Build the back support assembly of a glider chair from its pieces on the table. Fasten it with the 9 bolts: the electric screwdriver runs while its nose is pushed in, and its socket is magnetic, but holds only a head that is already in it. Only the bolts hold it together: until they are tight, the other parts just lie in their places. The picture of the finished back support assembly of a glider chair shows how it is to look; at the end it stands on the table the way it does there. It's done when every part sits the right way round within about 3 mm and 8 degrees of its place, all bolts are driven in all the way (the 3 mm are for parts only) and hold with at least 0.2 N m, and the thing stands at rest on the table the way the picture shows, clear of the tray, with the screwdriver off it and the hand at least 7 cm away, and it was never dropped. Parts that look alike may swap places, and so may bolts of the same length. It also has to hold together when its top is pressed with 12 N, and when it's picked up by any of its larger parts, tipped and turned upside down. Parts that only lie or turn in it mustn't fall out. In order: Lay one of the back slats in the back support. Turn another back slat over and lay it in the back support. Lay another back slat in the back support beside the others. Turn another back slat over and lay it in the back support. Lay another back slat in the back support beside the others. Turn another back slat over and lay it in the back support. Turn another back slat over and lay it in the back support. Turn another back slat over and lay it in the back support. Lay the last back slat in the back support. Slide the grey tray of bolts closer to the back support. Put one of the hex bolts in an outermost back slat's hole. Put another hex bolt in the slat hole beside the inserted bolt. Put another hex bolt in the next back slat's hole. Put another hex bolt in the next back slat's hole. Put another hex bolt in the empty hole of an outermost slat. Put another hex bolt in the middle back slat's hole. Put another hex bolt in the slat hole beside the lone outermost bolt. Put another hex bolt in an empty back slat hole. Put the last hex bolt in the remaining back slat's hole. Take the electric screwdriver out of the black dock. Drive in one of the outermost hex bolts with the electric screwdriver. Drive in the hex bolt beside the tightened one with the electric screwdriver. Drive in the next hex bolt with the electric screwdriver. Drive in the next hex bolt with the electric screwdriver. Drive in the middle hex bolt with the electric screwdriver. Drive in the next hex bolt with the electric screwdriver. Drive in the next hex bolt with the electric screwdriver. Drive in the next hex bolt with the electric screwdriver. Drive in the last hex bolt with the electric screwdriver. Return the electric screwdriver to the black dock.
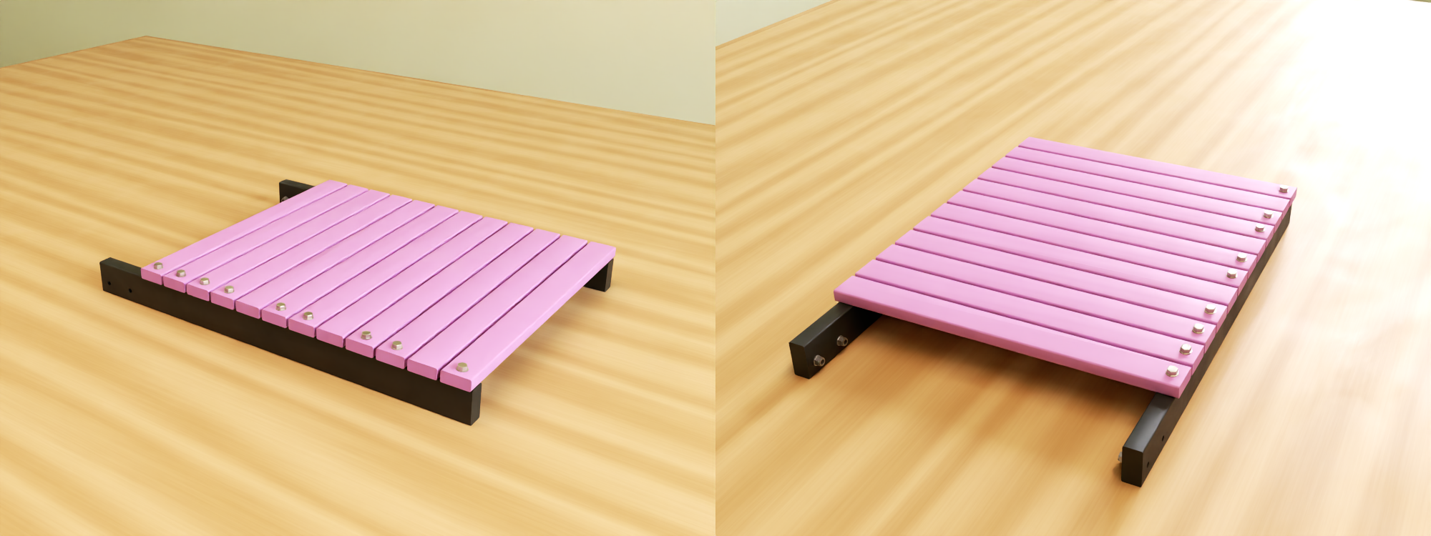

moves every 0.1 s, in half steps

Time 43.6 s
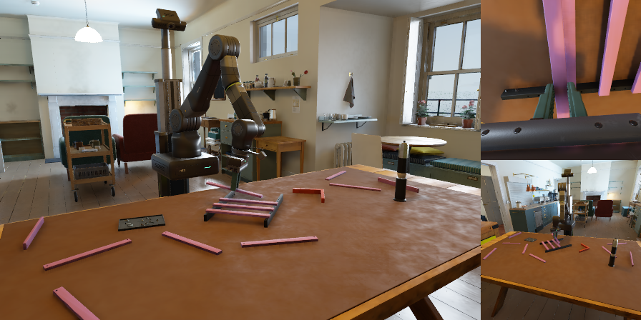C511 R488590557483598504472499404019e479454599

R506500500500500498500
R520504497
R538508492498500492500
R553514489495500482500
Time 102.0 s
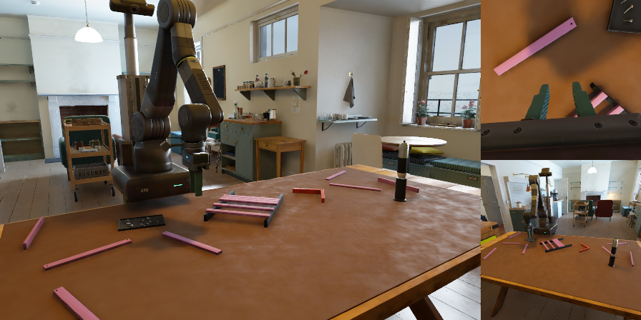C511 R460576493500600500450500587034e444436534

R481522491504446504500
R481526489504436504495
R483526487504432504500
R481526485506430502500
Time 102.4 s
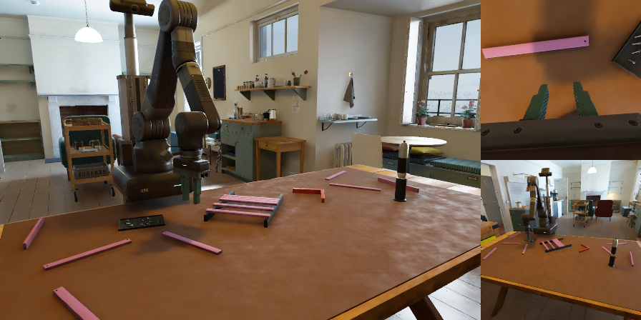C511 R456581490496600502417496556037e446440528

R481526485508430502505
R481526485508428502500
R483526487506428502500
R483528489508430502500
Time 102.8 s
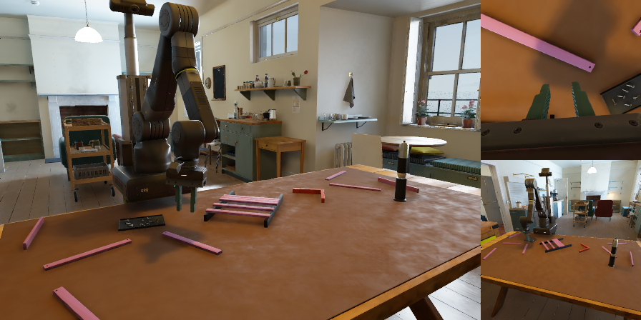C511 R452587487493600505400493506032e448445521

R481526489508430502500
R479526487510430499500
R479526487510430499500
R479526487510432499500
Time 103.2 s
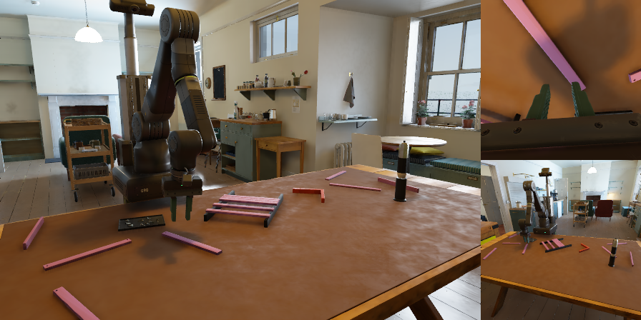C511 R448593484489599508411494455032e449450515

R481524489510438499500
R483520491510448499500
R488516493508460498500
R490512495504474498500
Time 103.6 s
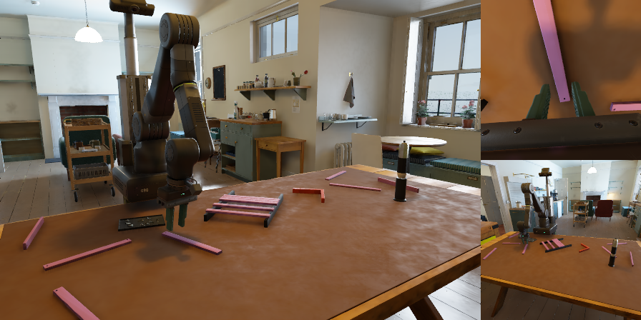C511 R445598481487599510435499424032e450454509

R494508496502484500500
hold
hold
hold
hold
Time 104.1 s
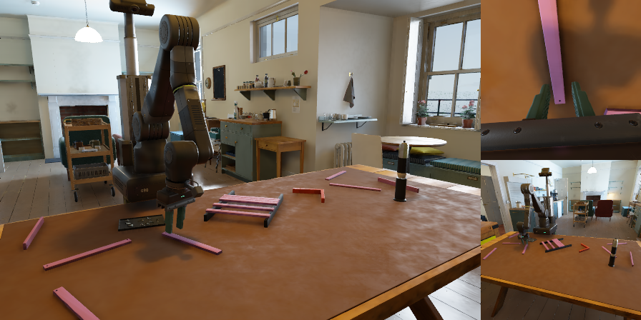C511 R445599481486599510440500420032e450455508

hold
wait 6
R512500493498500498500
R527504484496500496500
R544510473491500489500
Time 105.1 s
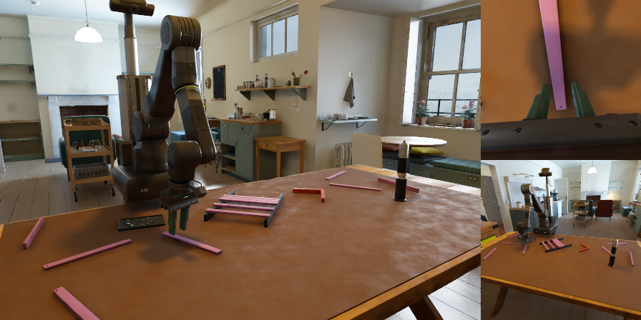C511 R449600478488599508440499420032e451456508

R554514467487500479500
R544516471487500481500
R527518484489500489500
R512518495
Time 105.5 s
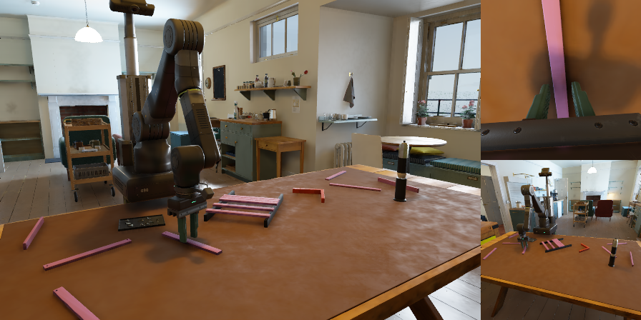C511 R457604473499600500440499420032e453459507

R502516500498498496500
hold
R498502502
hold
R500500502500502500489
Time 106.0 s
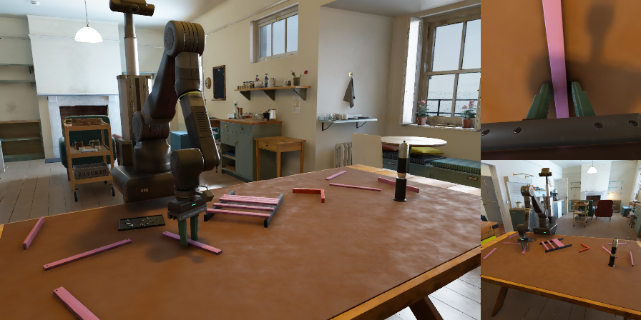C511 R457606473501600499441500419032e454460506

hold
R500498500500500500500
R498498500
hold
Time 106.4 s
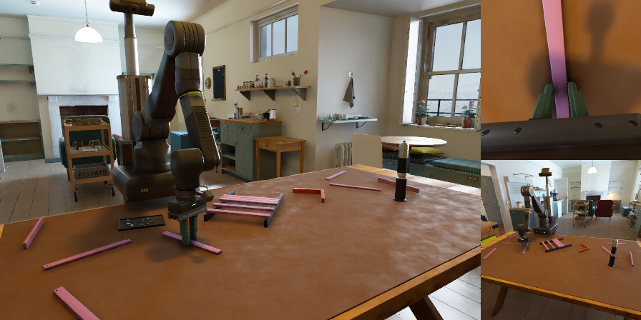C511 R457606473500600499440500420021e454460506

hold
R500498502500500500479
hold
hold
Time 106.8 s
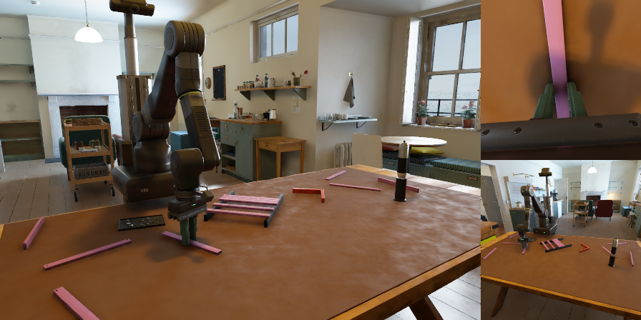C511 R457606473500600499440500420019e454460506

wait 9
R500490504
R502474506
R505458522500498500500
R510446539500496502500
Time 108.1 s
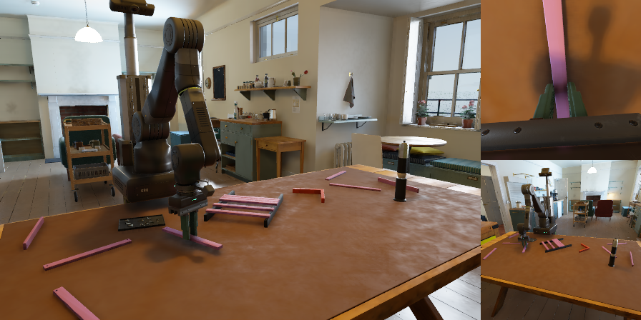C511 R458601475500600499441500419019e453456509

R520442561500494504500
R529444576502492504500
R531454588502490504500
R534462592502490506500
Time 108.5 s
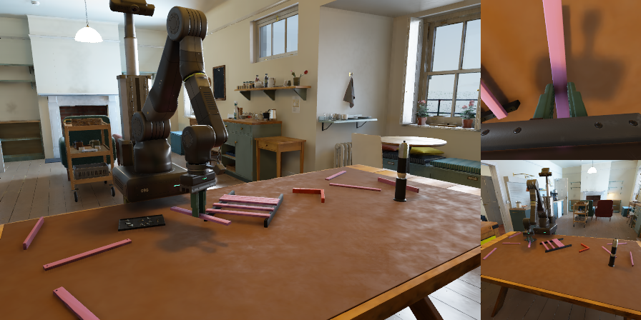C511 R463589490498600500446498416019e454446525

R534470594504490506500
R534474596504490504500
R532480598504490504500
R532484598502490504500
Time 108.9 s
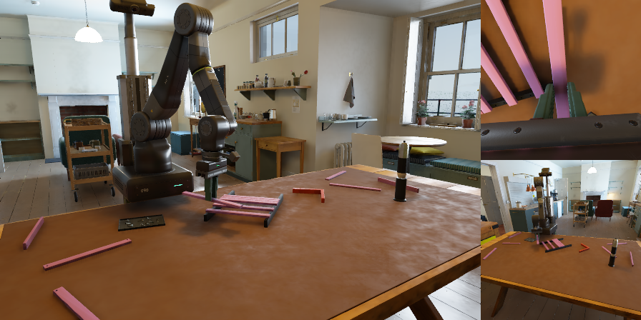C511 R471584511494600501452498412019e457440540

R534486598502490504500
R536490598504490504500
R538494600504490504500
R536498600504490504500
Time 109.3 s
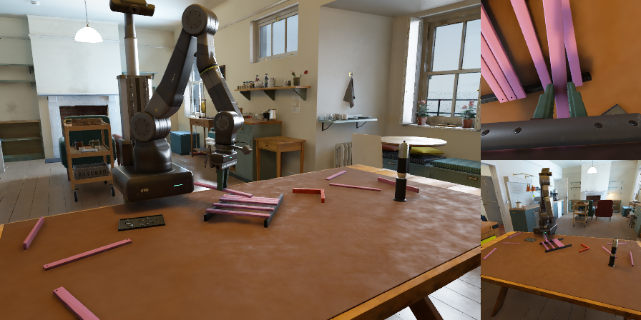C511 R478582529491600502458498409019e461438556

R534502602504490504500
R532506604504490504500
R532512600504490504500
R530518592506490504500
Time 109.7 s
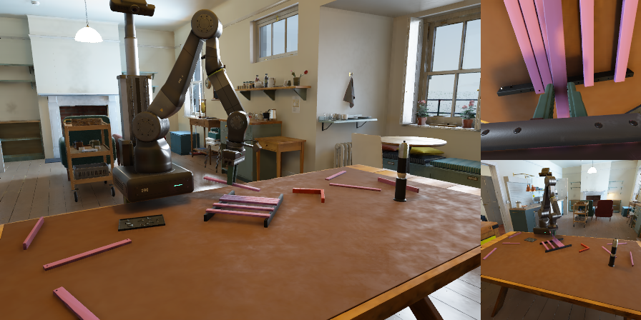C511 R486583554487599503466498406019e466439570

R527522577506492504500
R524524561504492504500
R516524539
R507524520
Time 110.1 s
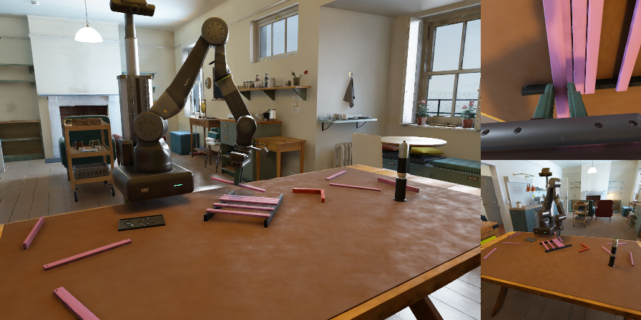C511 R491588567484599504471499404019e472443578

R500516506
hold
hold
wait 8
R500500498
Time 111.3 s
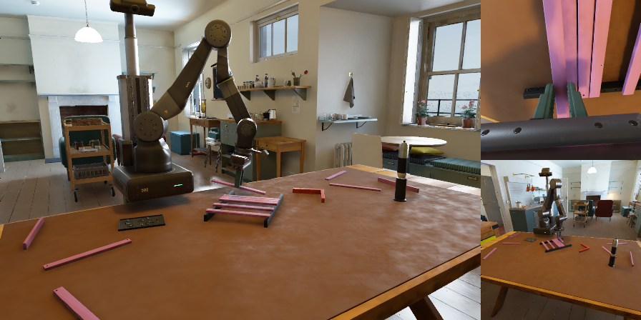C511 R491590568484599505471500404019e474445579

R512502495500500498500
R526504492500500496500
R545508487497500488500
R555514485493498478500
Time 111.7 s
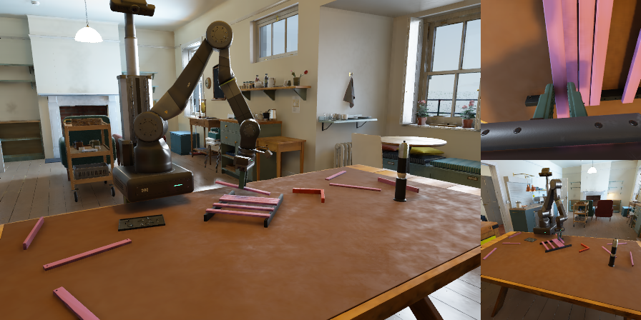C511 R497592566488599504471500404019e476446578

R549518487493498476500
R535520490495500482500
R518518493497500490500
R504516498
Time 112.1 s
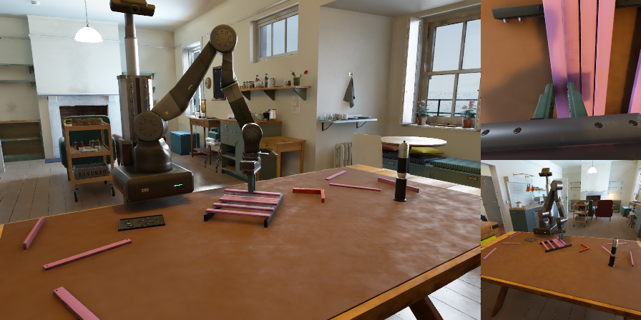C511 R505596564500600500472500404019e479449578

R498512502500500498500
R498512502
hold
hold
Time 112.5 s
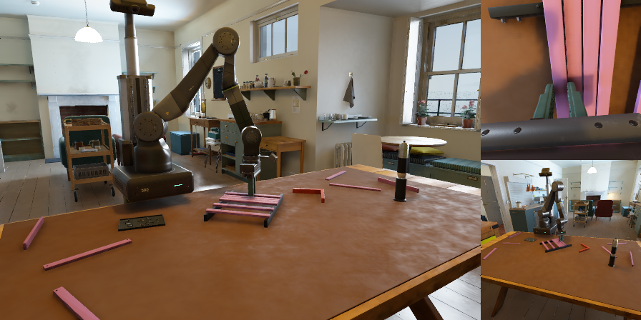C511 R505598564501600500472500404019e481451579

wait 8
R498500500
hold
R498500500
R498500500
hold
hold
hold
hold
hold
R498498500500500500515
R498498500500500500507
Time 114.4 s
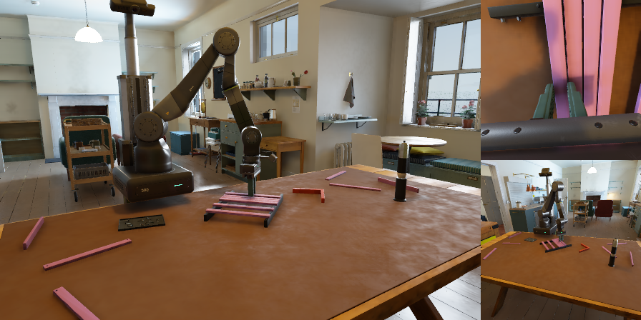C511 R505599565501600500472500404019e482451579

hold
hold
hold
R498488500
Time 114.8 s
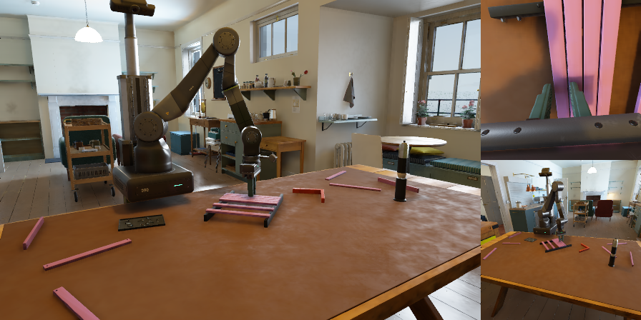C511 R505598565501600500472500404026e482451579

R496474500500500500510
R492456502
R486440505
R474424508
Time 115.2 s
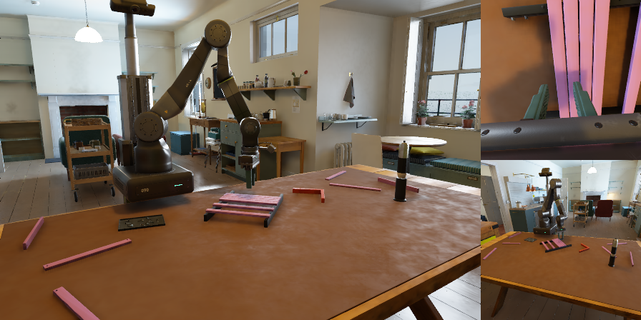C511 R503588565501600500472500404036e474444579

R464414508
R457418511
R457426513
R463440510
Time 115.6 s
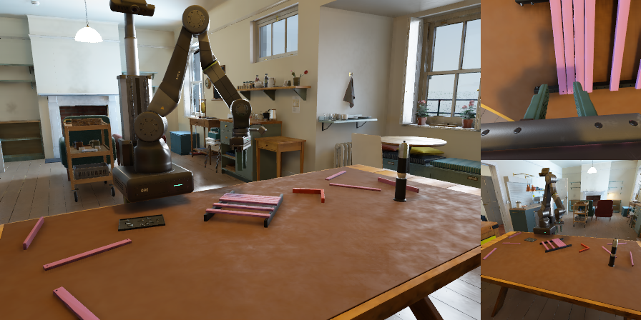C511 R495571568501600500472500404036e454432579

R470450508
R480464505
R486476503
R492488500
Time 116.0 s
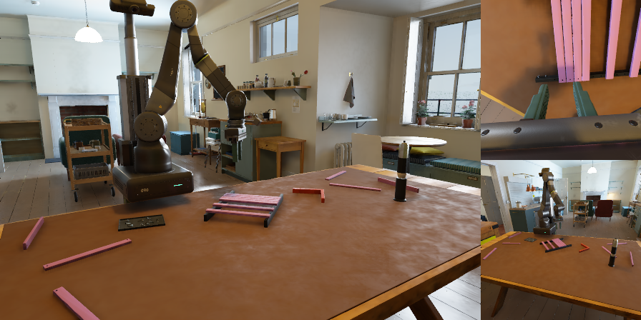C511 R491564569501600500472500404036e443427579

R496494498
hold
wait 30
R498500500500500500503
R492500493500502500500
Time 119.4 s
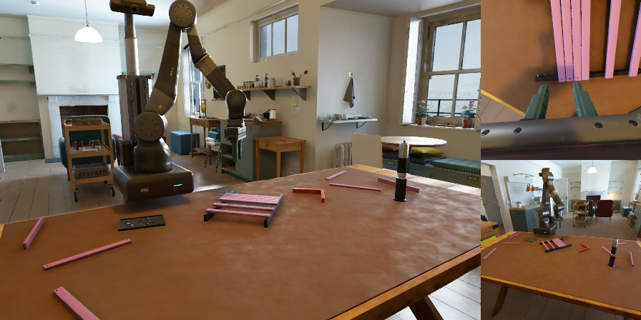C511 R491564569501600500472500404036e442427579

R481502481500504500500
R464504464500510500500
R451504449500514498495
R440504436500518498500
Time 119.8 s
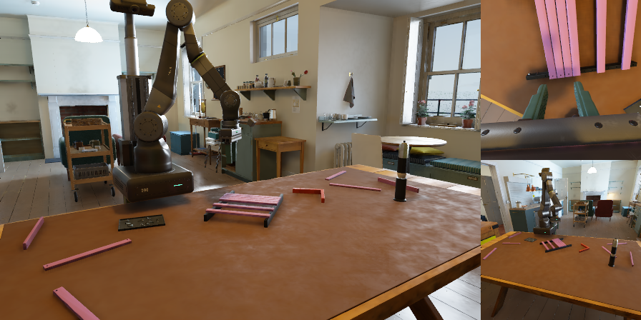C511 R484565562501600500466500406039e439426576

R434506428500522500500
R429506424500524502505
R427506422498524500500
R429506422498524500500
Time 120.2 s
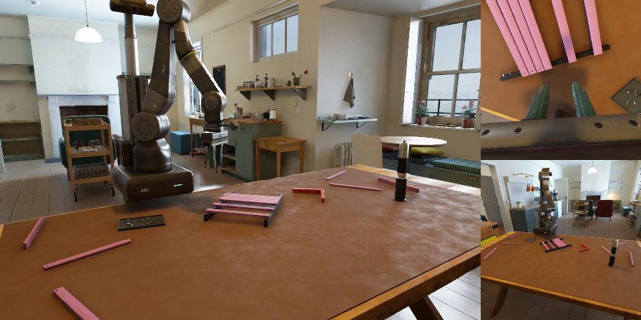C511 R469566546501600500450501413034e434425569

R429508422498524500500
R431508424498524502500
R434506428498524502500
R435506428498524500500
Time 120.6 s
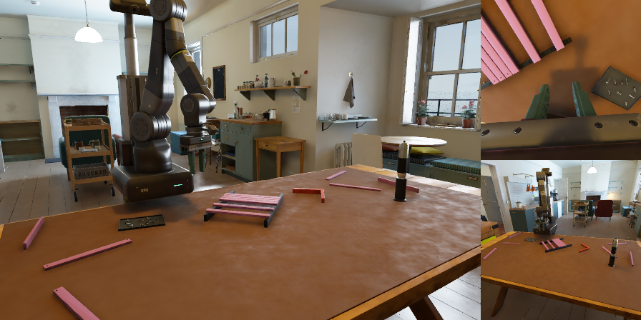C511 R455568530501600500435501424034e432425561

R435506428498524500500
R434508428500522502500
R434510428500522502500
R431510424498524502500
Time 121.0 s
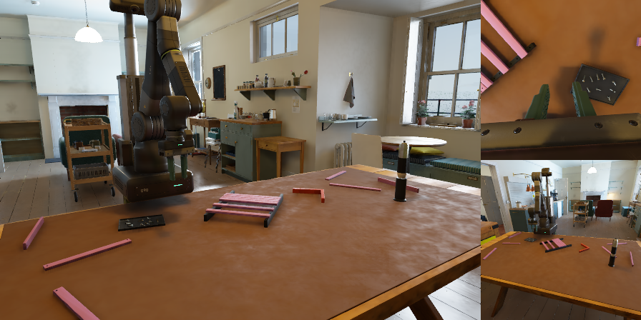C511 R441569515501600501423501436034e429426550

R431508422498526502500
R429508422498526502500
R427510420498526502500
R427510418498526502500
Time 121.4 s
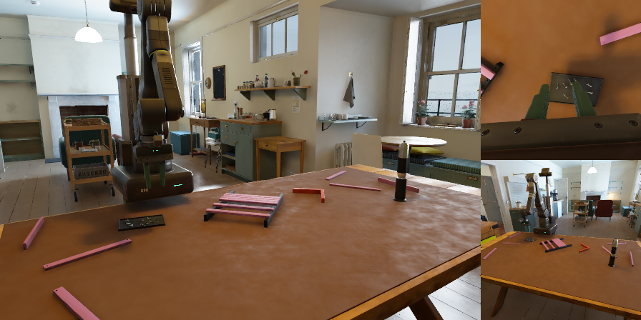C511 R426571498501600500412501452034e424429537

R427506416498524500500
R429504420500524500500
R433504426500522502500
R442506435498518502500
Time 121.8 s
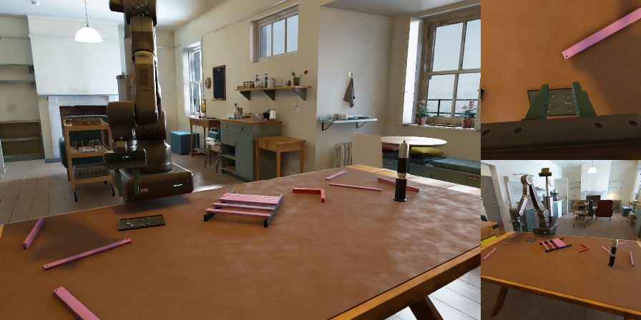C511 R410573481501600500405501468034e417433526

R455504447498514502500
R468504462500510502500
R478502475
R487500489498502500500
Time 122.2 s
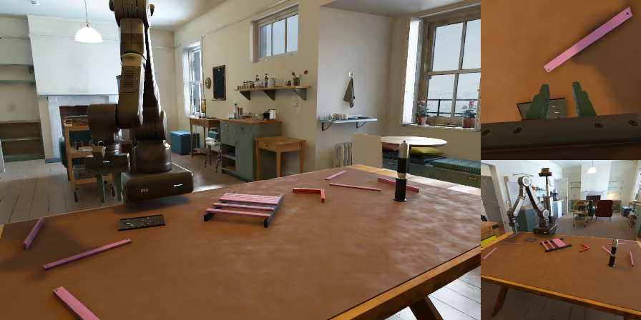C511 R403574472500600500403500475034e413436519

R496498496498502500500
hold
hold
hold
hold
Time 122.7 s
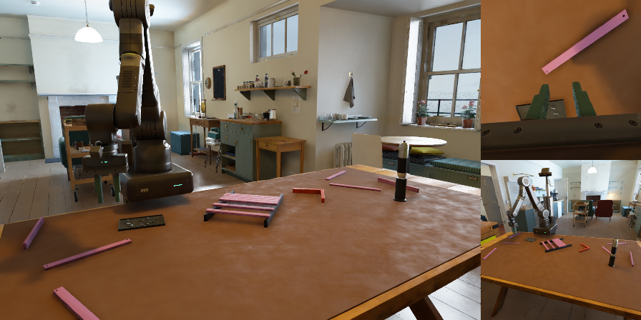C511 R402574472500600500403500476034e413436519

hold
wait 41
R498502500502502498500
R489510491506508496500
R479518479509516491500
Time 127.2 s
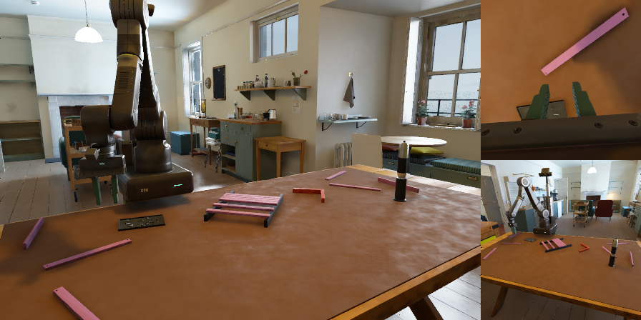C511 R401575470503600502402503480034e412437517

R468526468517528485500
R457532457527538480500
R451536447533544478500
R449538445537546478500
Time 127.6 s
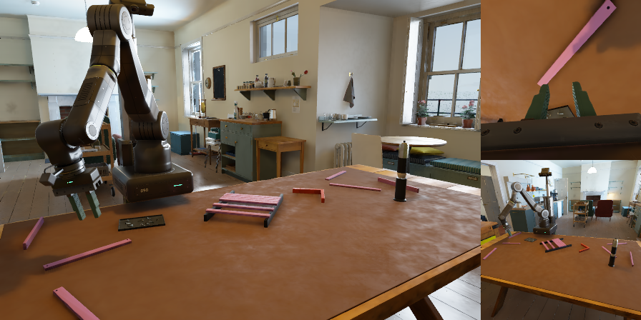C511 R391583460520596519402518511034e402449502

R449540447539544482500
R451540449539540484500
R455538451539538488500
R461536454539536490500
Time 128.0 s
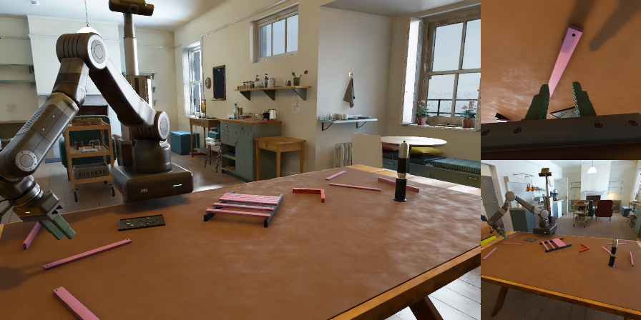C511 R381591449539584538413520545034e388471485

R466536462540532492500
R470534468538530492500
R478532475536526494500
R485528483532520496500
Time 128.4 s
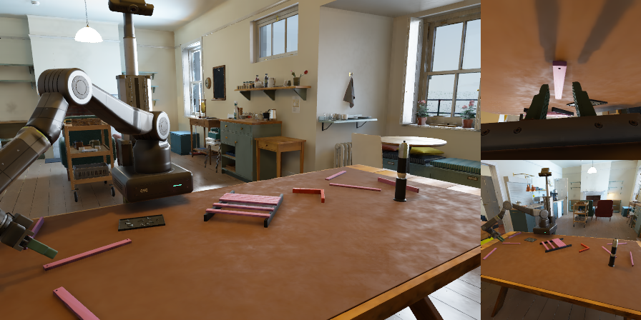C511 R375599442552569550426508566034e379494476

R491524491526516496500
R496518496520512499500
R500516500512506499500
R502514502
